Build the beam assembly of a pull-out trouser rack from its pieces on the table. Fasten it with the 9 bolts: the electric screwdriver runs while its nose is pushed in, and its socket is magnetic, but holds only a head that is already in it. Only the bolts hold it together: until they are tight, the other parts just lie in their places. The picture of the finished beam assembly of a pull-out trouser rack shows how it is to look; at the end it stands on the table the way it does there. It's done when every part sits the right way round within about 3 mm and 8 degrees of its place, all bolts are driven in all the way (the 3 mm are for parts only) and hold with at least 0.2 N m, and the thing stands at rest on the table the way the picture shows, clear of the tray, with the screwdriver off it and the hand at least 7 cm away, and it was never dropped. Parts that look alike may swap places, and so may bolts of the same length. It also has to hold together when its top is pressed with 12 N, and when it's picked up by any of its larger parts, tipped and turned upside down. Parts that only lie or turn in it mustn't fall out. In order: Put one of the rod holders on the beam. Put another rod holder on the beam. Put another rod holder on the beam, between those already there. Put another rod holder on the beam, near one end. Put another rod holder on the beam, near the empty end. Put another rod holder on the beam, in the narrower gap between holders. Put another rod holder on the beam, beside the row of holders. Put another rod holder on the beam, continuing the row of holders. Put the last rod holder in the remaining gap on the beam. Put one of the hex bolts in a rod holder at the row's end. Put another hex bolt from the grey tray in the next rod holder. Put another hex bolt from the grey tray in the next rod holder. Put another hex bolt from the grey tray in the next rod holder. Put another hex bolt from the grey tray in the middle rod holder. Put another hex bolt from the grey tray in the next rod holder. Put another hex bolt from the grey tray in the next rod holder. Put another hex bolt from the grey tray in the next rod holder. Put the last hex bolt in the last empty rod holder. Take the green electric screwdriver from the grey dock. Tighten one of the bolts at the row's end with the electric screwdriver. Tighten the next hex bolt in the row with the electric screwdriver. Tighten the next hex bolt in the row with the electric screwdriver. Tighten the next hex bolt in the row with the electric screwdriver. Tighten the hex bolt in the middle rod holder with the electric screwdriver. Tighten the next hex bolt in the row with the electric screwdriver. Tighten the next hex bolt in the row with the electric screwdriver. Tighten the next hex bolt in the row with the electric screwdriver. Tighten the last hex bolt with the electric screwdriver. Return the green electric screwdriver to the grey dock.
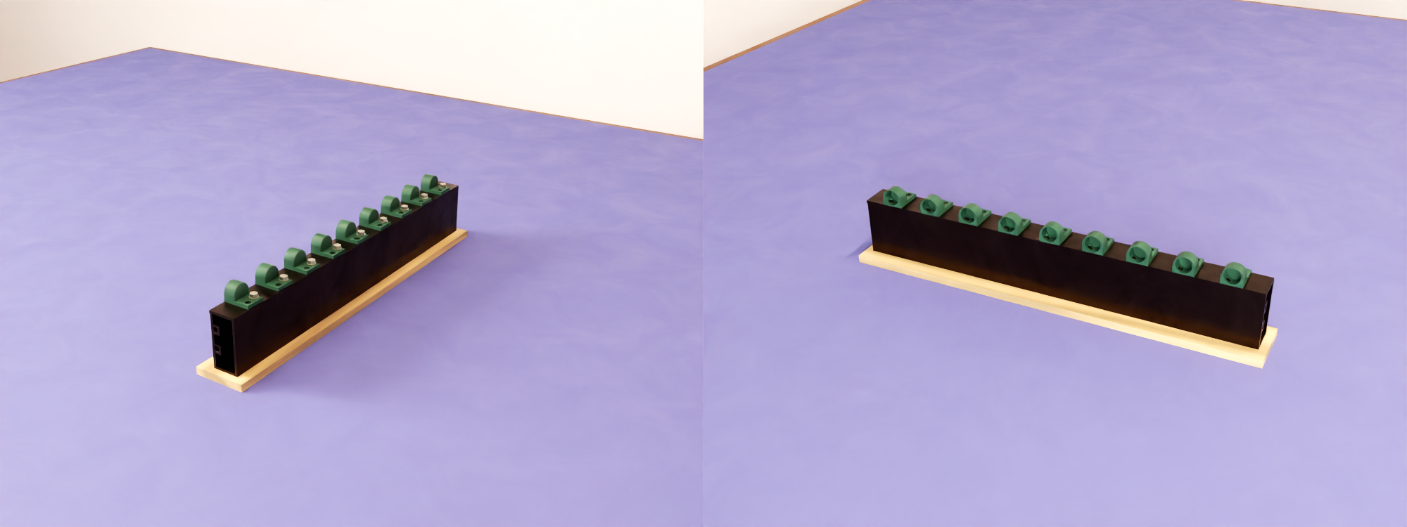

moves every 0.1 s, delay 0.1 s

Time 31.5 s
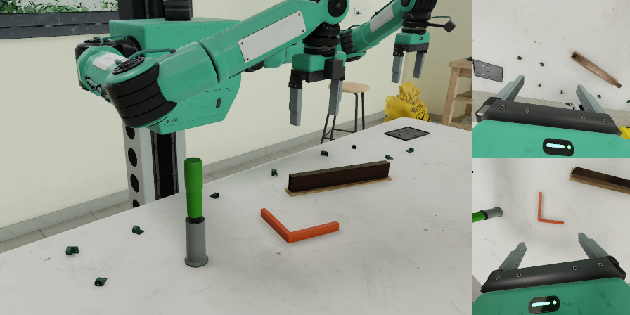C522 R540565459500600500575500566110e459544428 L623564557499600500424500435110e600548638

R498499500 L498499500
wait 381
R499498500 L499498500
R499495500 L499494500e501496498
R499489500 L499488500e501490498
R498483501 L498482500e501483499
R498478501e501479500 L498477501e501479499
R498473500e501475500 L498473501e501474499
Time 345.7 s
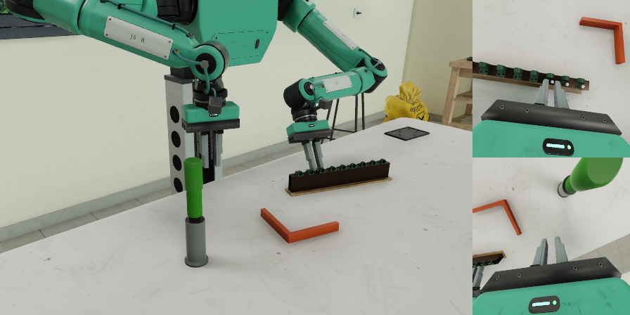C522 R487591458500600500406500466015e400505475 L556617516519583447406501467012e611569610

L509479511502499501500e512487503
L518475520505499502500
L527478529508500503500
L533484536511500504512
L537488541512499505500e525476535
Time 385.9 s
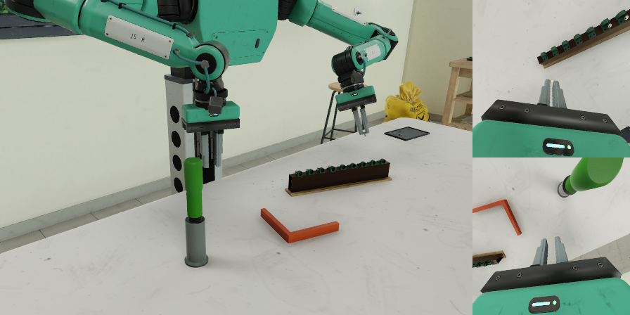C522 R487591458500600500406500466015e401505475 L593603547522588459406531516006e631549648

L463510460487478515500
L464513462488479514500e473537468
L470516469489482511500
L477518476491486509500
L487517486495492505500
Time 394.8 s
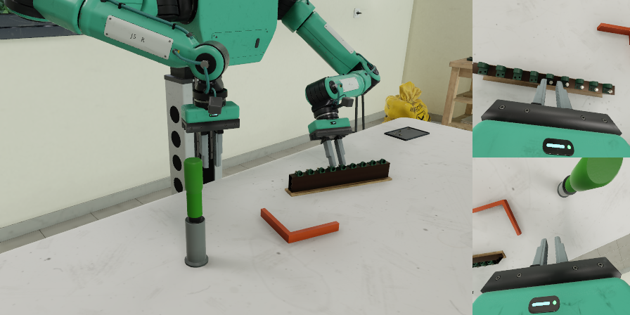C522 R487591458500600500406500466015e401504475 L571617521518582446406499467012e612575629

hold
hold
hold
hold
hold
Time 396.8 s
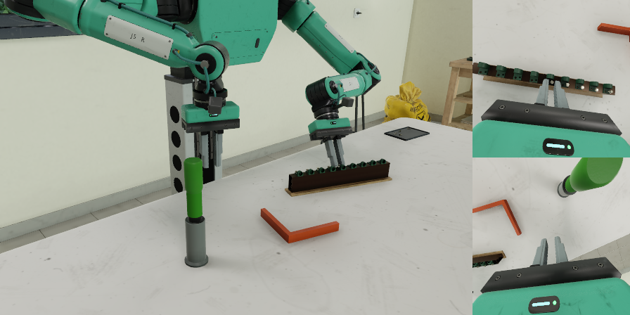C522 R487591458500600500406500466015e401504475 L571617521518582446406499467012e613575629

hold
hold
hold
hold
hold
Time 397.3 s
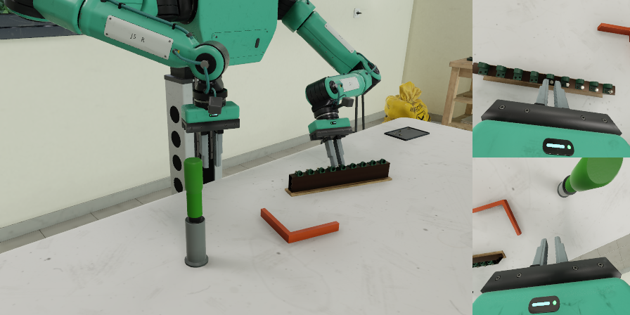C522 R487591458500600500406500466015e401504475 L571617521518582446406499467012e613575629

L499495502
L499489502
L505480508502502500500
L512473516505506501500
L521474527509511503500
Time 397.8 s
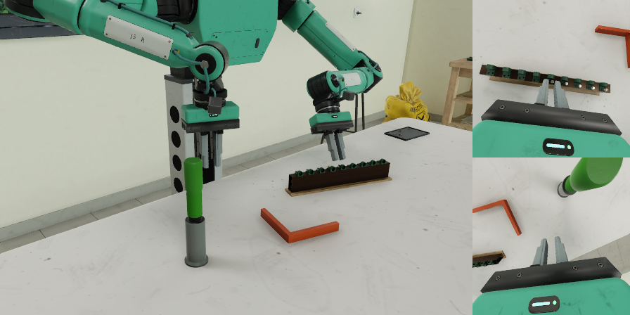C522 R487591458500600500406500466015e401504475 L572611523517583447405499469012e614573629

L527479536512514503512e530463527
L532486541514516503500
L533492543516517502500
L534495544516518501500
L536495546516518501500
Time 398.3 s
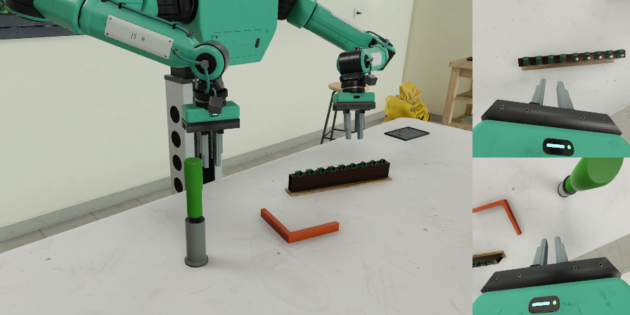C522 R487591458500600500406500466015e401504475 L587603542501594466400500495024e627556642

L536495547517518500500
L535496547517519498500
L535499547516519496500
L535501548516518496500
L535501548516518495500e504480518
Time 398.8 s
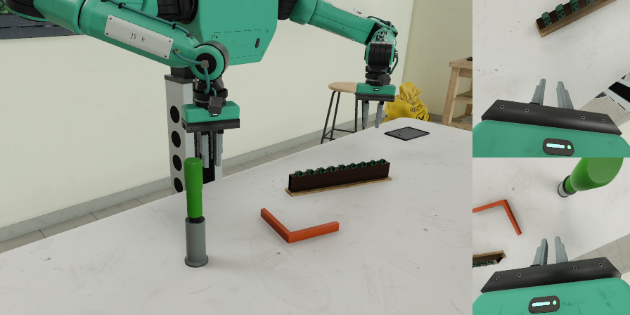C522 R487591458500600500406500466015e400504475 L608602568498600497405499531024e633540660

L535501548516519493500
L536502547516519492500
L535503546515519491500
L535505545514518490500
L535507545513518489500
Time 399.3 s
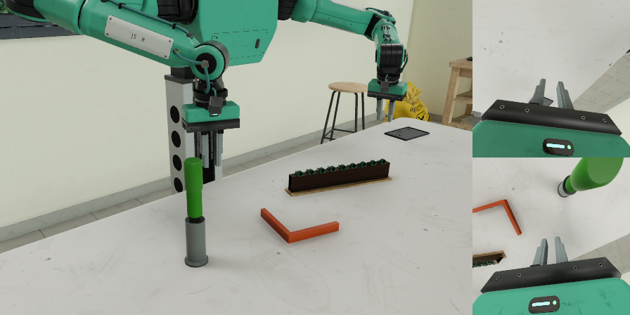C522 R487591458500600500406500466015e400505475 L625603590514597519419500559024e634533668

L534509544512518489500
L533511544511518488500
L532512544510518487500
L532514543509517487500e492490525
L531518540508516488500
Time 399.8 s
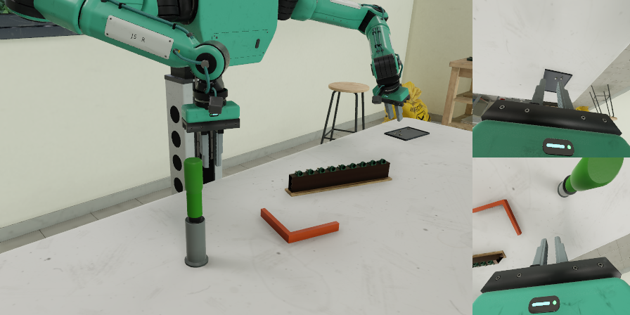C522 R487591458500600500406500466015e400505475 L643609613541586529442500582024e630529682

L530522538507515488500
L524526532505513490500
L517526523503510492500
L509522514502506495500
L503515506
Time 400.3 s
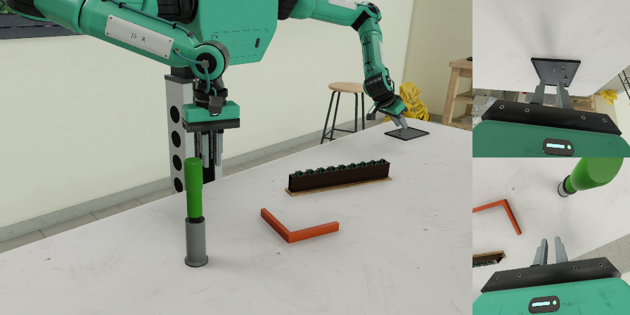C522 R487591458500600500406500466015e401504475 L656622629563574525463500593024e626528691

L500508502
hold
hold
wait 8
L499499500
hold
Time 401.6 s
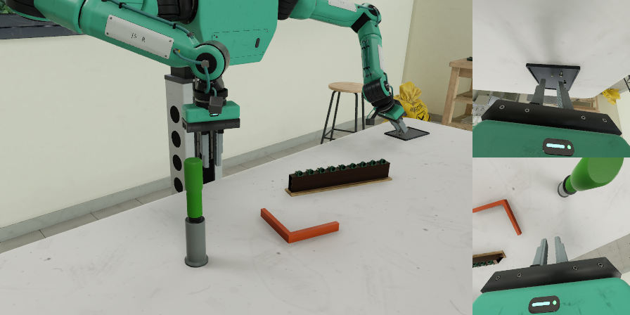C522 R487591458500600500406500466015e401504475 L656625629563574525463500593024e627529691

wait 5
L500499501500500500486
L499500501500498500500
L499500501500495499500
L499502500500492499500
L499503500500491500500
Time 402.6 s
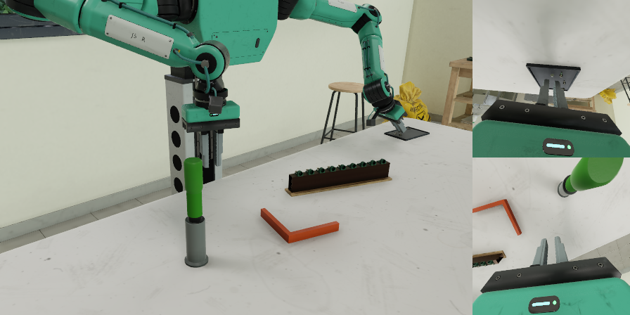C522 R487591458500600500406500466015e401504475 L656625630562573528459500591010e627529690

L499503500500492500500
L500498501500503500500
hold
hold
hold
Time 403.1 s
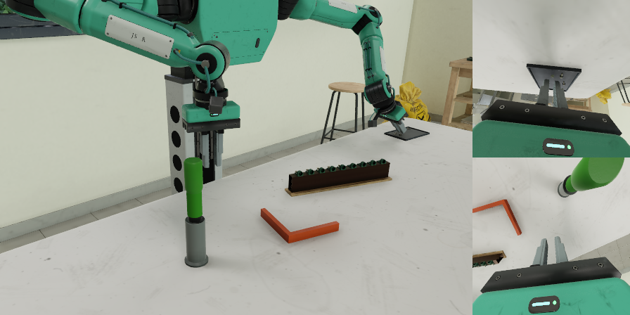C522 R487591458500600500406500466015e401504475 L656625629561573530457500590010e627530689

hold
hold
L499499501500500500490
hold
hold
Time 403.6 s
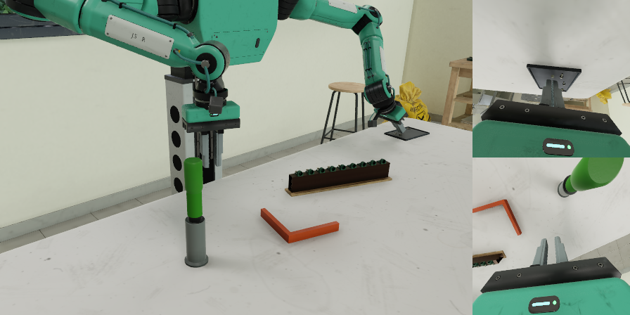C522 R487591458500600500406500466015e401504475 L656625629561573530457500590000e627530689

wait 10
L500499500500500499514
L500499500500500499510
hold
L499499501
L499498501
L499496501
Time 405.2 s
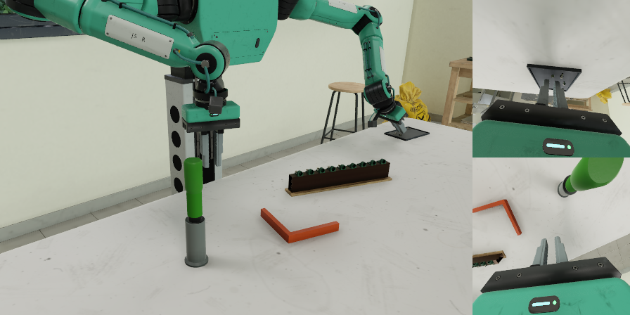C522 R487591458500600500406500466015e401504475 L656625629562573530457500590010e627531688

L500494501
L500493501
L499492500500500500514
L499492500
L500494500
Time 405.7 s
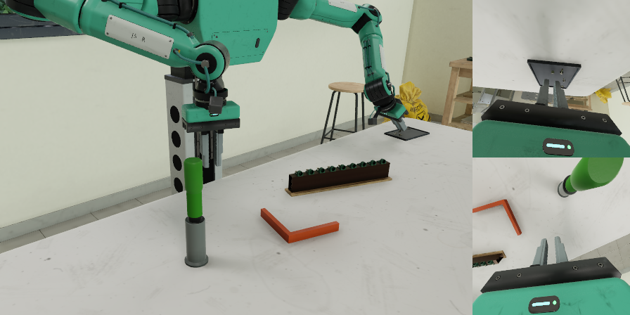C522 R487591458500600500406500466015e401504475 L656623630562573530457500590020e627529690

L500497501
hold
hold
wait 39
L499499500499499500486
L499500500
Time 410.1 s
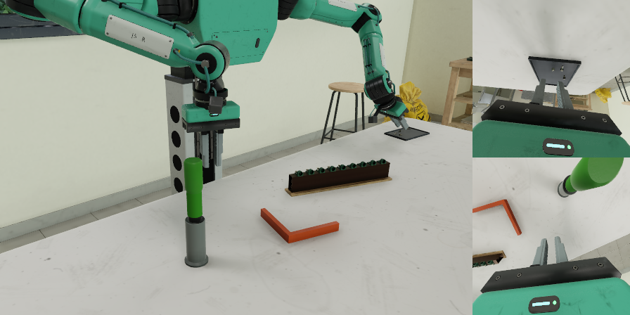C522 R487591458500600500406500466015e401504475 L656621630562573530456500590024e627529690

L499502500500498500500
L499504500500497500500
L499505500500497500500
L499505500500497500500
L499505501
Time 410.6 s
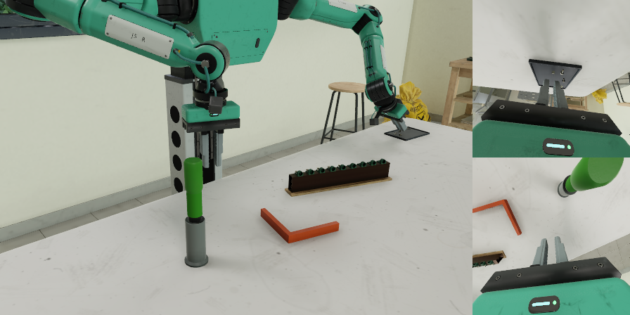C522 R487591458500600500406500466015e401504475 L656624629560573533452500588010e627531688

L499505501500499500500
L499505501
L499505500
L499504500
L499502500
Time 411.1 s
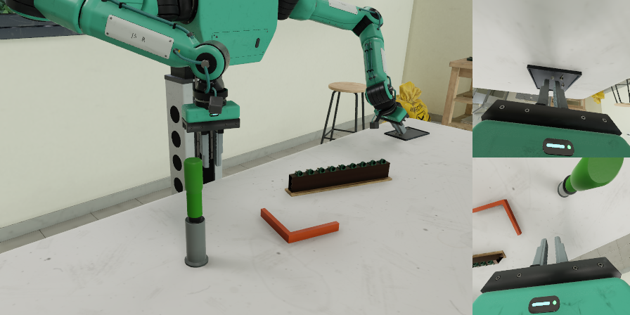C522 R487591458500600500406500466015e401504475 L656626629560573533451500587010e628532687

L500501500
L500502500
L499503501
L499502501
L499502501
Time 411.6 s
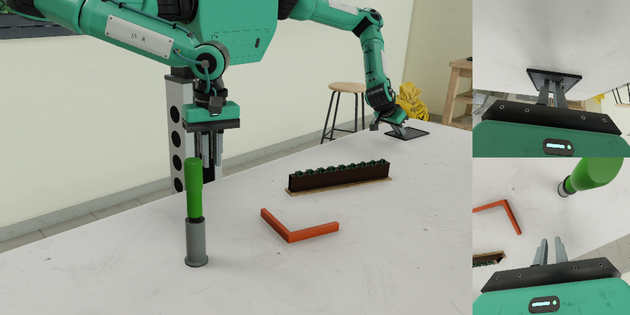C522 R487591458500600500406500466015e401504475 L656628629560573533451500587010e628533686

hold
L499499501500500500490
hold
hold
L500499500
hold
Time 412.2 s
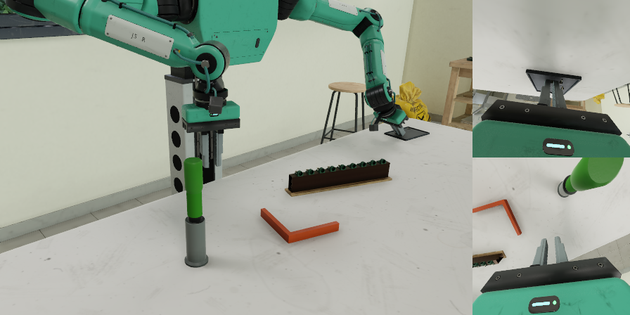C522 R487591458500600500406500466015e401504475 L656628629560573533451500587006e628533686

hold
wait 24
L499495501
L499489500
L497479496499498501500
L492469489498495504500
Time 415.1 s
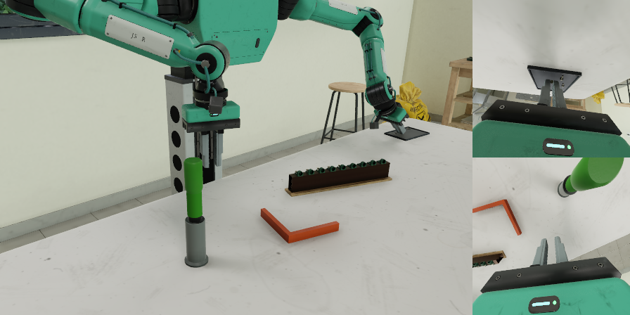C522 R487591458500600500406500466015e401504475 L656625629559573533451500587006e628532687

L484466480496491507500
L476469471494487510500
L470475463492484512500
L468479458491482513500
L466483456490482513500e509507471
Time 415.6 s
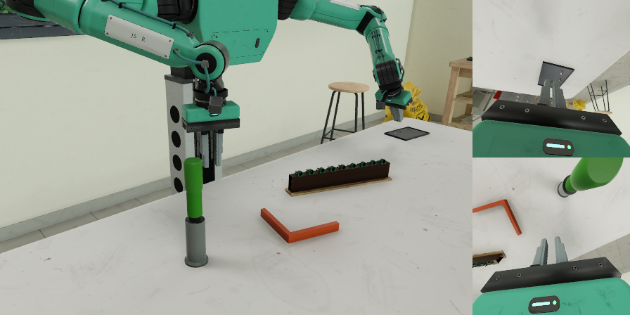C522 R487591458500600500406500466015e401504475 L645610615539585535434500575006e629530684

L466485454488481513500
L466488453487481512500
L466489453486480511500
L465491453485481510500
L465493452484481509500e502510480
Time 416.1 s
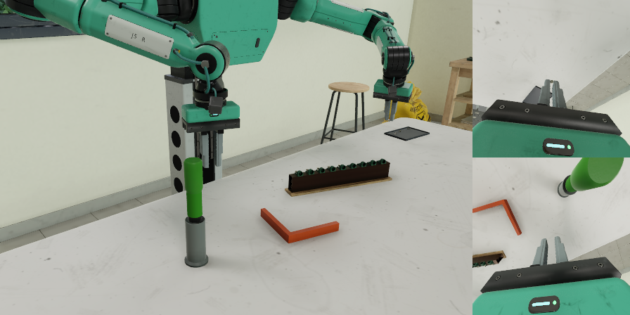C522 R487591458500600500406500466015e401504475 L627603590509597523412497548006e633535670

L464495451483481508500
L463496451482480507500
L462499451482480506500
L463501452482481505500
L464503453482482503500
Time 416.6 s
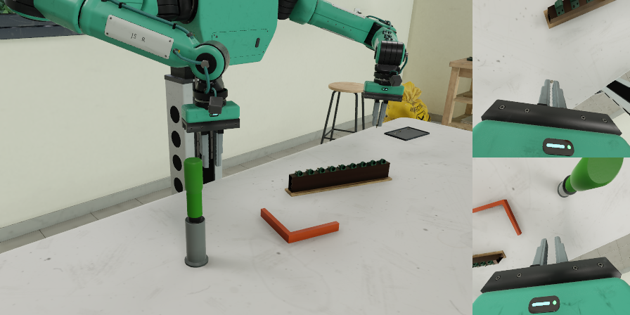C522 R487591458500600500406500466015e401504475 L608601564493600494401494516006e632542660

L466504453481482502500e494522480
L467506454481482501500
L468507456482482499500
L468510457483483498500
L469512458483484497500
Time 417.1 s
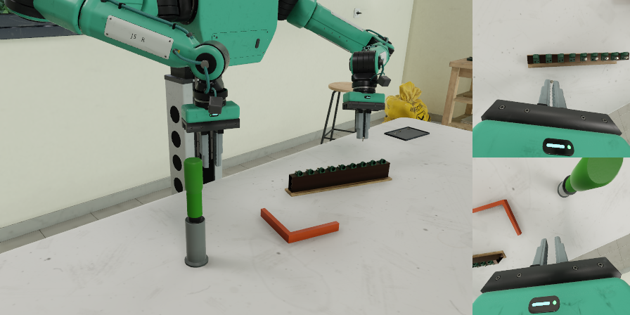C522 R487591458500600500406500466015e400505475 L590604540499592461401492485006e628555648

L474515464485485496500
L479518471488488496500
L486518482492492497500
L493515492495496498500
L498509498
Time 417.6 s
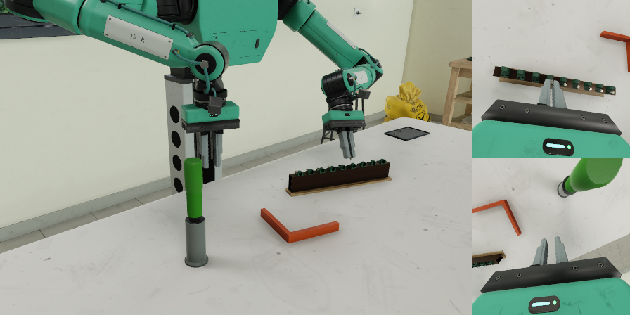C522 R487591458500600500406500466015e400505475 L579613524513582445406492466006e617572637

hold
L500501501
hold
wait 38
L499500502
L498500502
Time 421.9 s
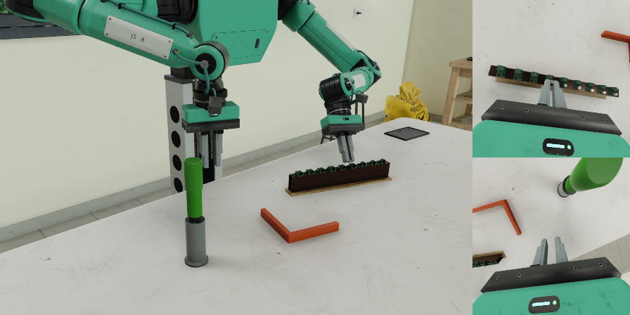C522 R487591458500600500406500466015e400505475 L579615524513582444406492466006e615574637

L498500502
L499501501
L500502501
L500502501
L500502501
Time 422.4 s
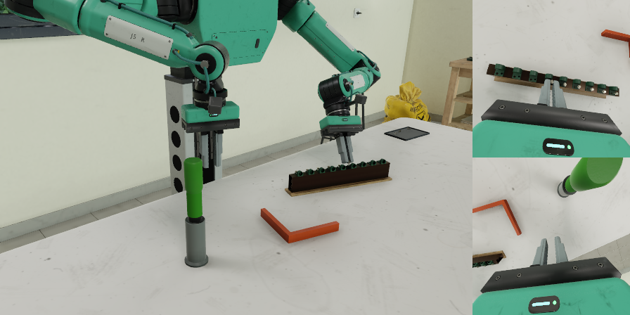C522 R487591458500600500406500466015e400505475 L578616524513582444406492466006e615574637

L500502502
L500503502
L500499501
hold
hold
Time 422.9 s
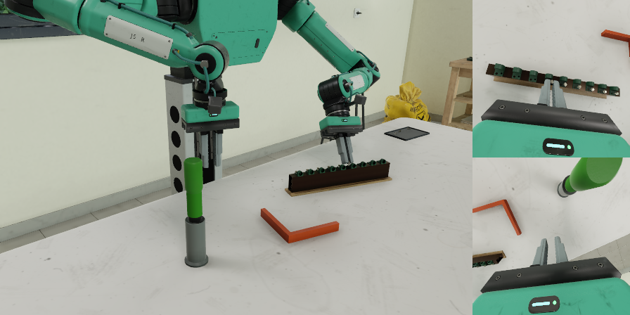C522 R487591458500600500406500466015e400505475 L578616524514581444406492466006e615574637

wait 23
L500499502
hold
hold
L501500502
L501502502
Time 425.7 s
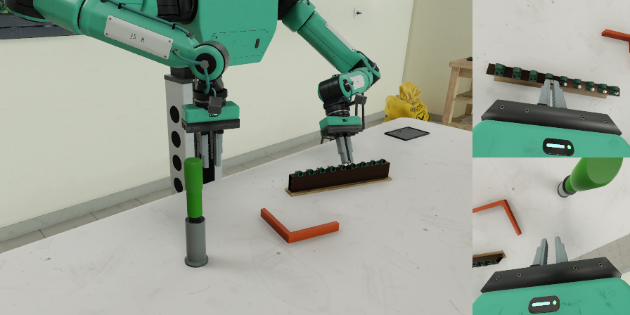C522 R487591458500600500406500466015e400505475 L578616524513582444406492466006e615574637

L500503501
hold
L499501501
L500500502
hold
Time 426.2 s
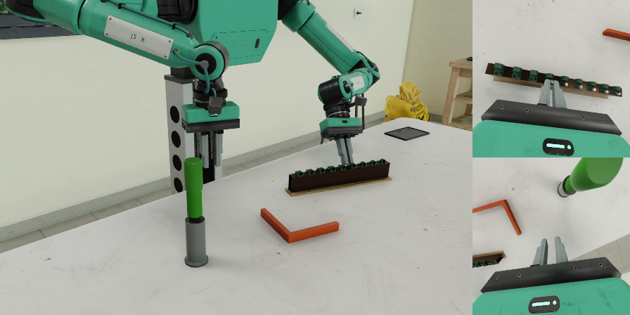C522 R487591458500600500406500466015e400505475 L578617524514582444406492466006e615575637

hold
hold
hold
hold
hold
hold
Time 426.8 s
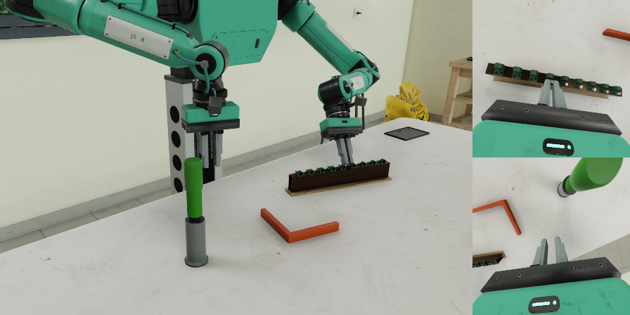C522 R487591458500600500406500466015e400505475 L578617524514582444406492466006e615575638

hold
hold
hold
hold
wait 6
L499500501500500500514
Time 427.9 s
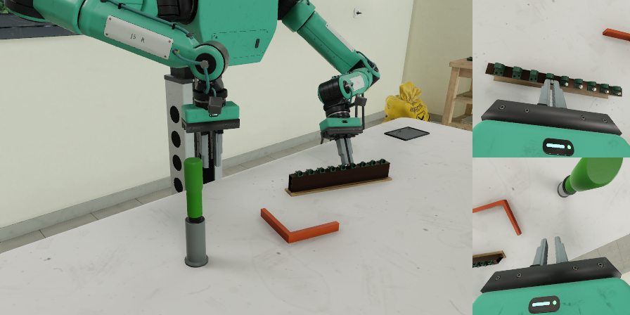C522 R487591458500600500406500466015e400505475 L578617524514582444406492466006e615575638

L499500501500500500506
hold
L501499501
hold
hold
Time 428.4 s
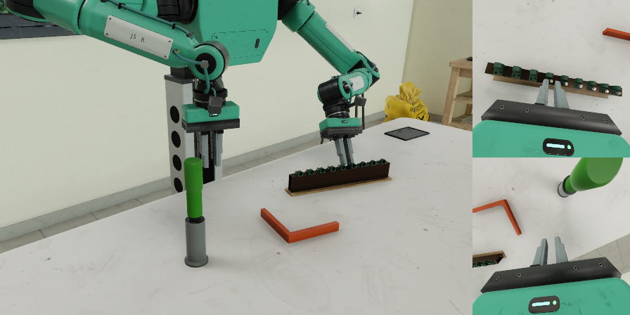C522 R487591458500600500406500466015e400505475 L578617524514582444406492466012e614575638

hold
hold
hold
hold
hold
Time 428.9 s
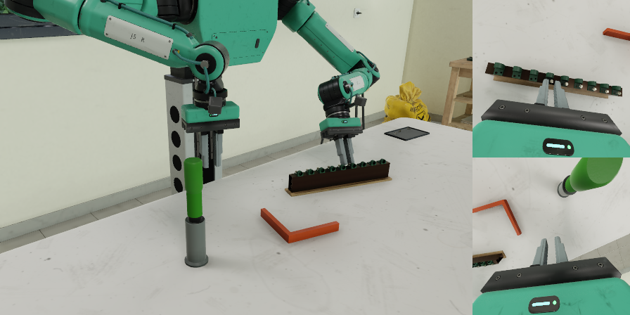C522 R487591458500600500406500466015e400505475 L578617524514582444406492466012e615575638

hold
hold
hold
hold
hold
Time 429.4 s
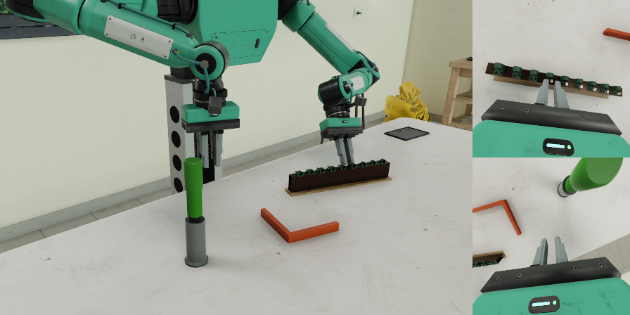C522 R487591458500600500406500466015e400505475 L578617524514582444406492466012e615575638

hold
hold
hold
hold
hold
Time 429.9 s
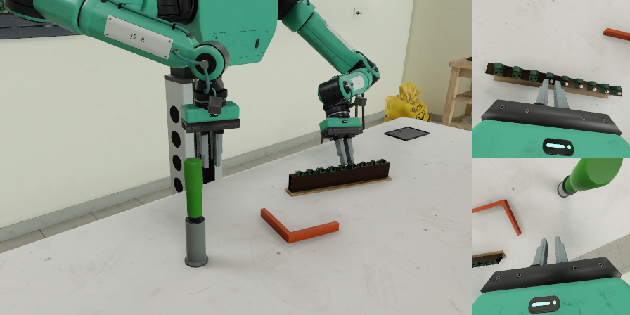C522 R487591458500600500406500466015e400505475 L578617524514582444406492466012e615575638

hold
hold
hold
hold
hold
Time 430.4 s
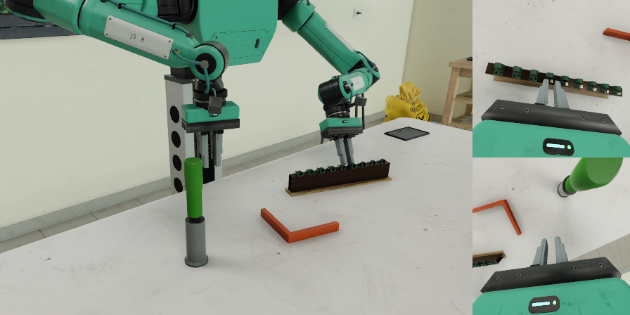C522 R487591458500600500406500466015e400505475 L578617524514582444406492466012e615575638

hold
hold
hold
hold
hold
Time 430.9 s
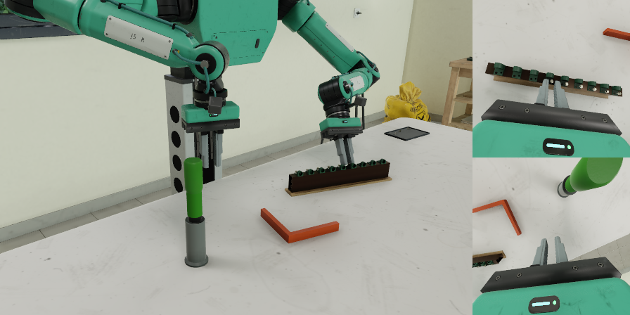C522 R487591458500600500406500466015e400505475 L578617524514582444406492466012e615575638

hold
hold
hold
hold
hold
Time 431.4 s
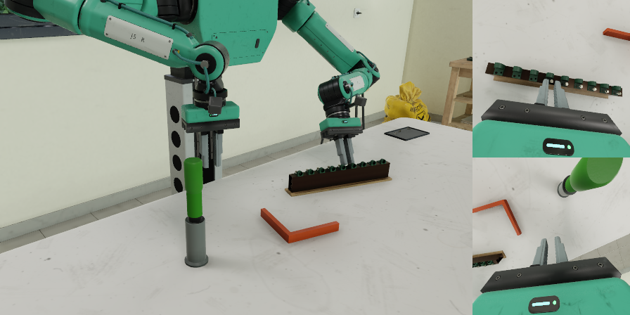C522 R487591458500600500406500466015e400505475 L578617524514582444406492466012e615575638

hold
hold
hold
hold
hold
